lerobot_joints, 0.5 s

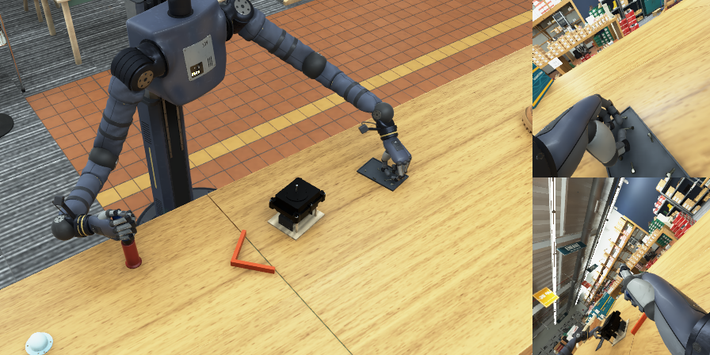R joints -14 20 60 84 126 -91 2, 317 -473 190, 31 94 17, 92 -34 18, 0, tips 55 100 78, 23 56 87, 5 53 85, -12 52 84, -31 57 83. L joints 49 30 -43 50 67 -43 -12, 711 274 9, 4 -19 -98, -97 24 -9, 2, tips 18 -35 106, 19 -59 108, 6 -43 74, -10 -40 66, -21 -39 60. Torso joints 680. Base. Camera 1391 -1172 1415, -48 56 -67, 76 64 -1
{"right_j1.pos": -14.2, "right_j2.pos": 19.5, "right_j3.pos": 60.2, "right_j4.pos": 84.3, "right_j5.pos": 126.0, "right_j6.pos": -91.2, "right_j7.pos": 1.9, "right_grip.pos": 0, "right_thumb_x.pos": 55.1, "right_thumb_y.pos": 99.7, "right_thumb_z.pos": 77.8, "right_index_x.pos": 22.6, "right_index_y.pos": 56.2, "right_index_z.pos": 86.8, "right_middle_x.pos": 5.0, "right_middle_y.pos": 53.5, "right_middle_z.pos": 85.4, "right_ring_x.pos": -12.0, "right_ring_y.pos": 51.6, "right_ring_z.pos": 84.1, "right_little_x.pos": -30.5, "right_little_y.pos": 57.2, "right_little_z.pos": 83.1, "left_j1.pos": 48.7, "left_j2.pos": 29.7, "left_j3.pos": -42.9, "left_j4.pos": 50.0, "left_j5.pos": 67.5, "left_j6.pos": -43.0, "left_j7.pos": -12.1, "left_grip.pos": 2, "left_thumb_x.pos": 17.6, "left_thumb_y.pos": -34.6, "left_thumb_z.pos": 106.4, "left_index_x.pos": 18.7, "left_index_y.pos": -59.4, "left_index_z.pos": 107.8, "left_middle_x.pos": 6.5, "left_middle_y.pos": -43.3, "left_middle_z.pos": 74.2, "left_ring_x.pos": -9.7, "left_ring_y.pos": -40.5, "left_ring_z.pos": 66.5, "left_little_x.pos": -21.1, "left_little_y.pos": -38.9, "left_little_z.pos": 59.6, "t1.pos": 680.4, "forward.pos": 0.0, "left.pos": 0.0, "turn_left.pos": 0.0}

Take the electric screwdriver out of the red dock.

{"right_j1.pos": -17.3, "right_j2.pos": 21.6, "right_j3.pos": 60.7, "right_j4.pos": 94.0, "right_j5.pos": 124.9, "right_j6.pos": -84.6, "right_j7.pos": 10.9, "right_grip.pos": 0, "right_thumb_x.pos": 63.9, "right_thumb_y.pos": 95.7, "right_thumb_z.pos": 79.7, "right_index_x.pos": 22.2, "right_index_y.pos": 52.3, "right_index_z.pos": 81.4, "right_middle_x.pos": 5.0, "right_middle_y.pos": 50.1, "right_middle_z.pos": 80.5, "right_ring_x.pos": -11.9, "right_ring_y.pos": 48.4, "right_ring_z.pos": 80.2, "right_little_x.pos": -29.6, "right_little_y.pos": 55.7, "right_little_z.pos": 81.9, "left_j1.pos": 48.8, "left_j2.pos": 29.8, "left_j3.pos": -42.9, "left_j4.pos": 50.0, "left_j5.pos": 67.5, "left_j6.pos": -43.1, "left_j7.pos": -12.1, "left_grip.pos": 2, "left_thumb_x.pos": 17.6, "left_thumb_y.pos": -34.3, "left_thumb_z.pos": 106.2, "left_index_x.pos": 18.6, "left_index_y.pos": -59.4, "left_index_z.pos": 107.8, "left_middle_x.pos": 6.5, "left_middle_y.pos": -43.3, "left_middle_z.pos": 74.4, "left_ring_x.pos": -9.8, "left_ring_y.pos": -40.9, "left_ring_z.pos": 65.8, "left_little_x.pos": -20.9, "left_little_y.pos": -38.9, "left_little_z.pos": 59.7, "t1.pos": 679.3, "forward.pos": 0.0, "left.pos": 0.0, "turn_left.pos": 0.0}
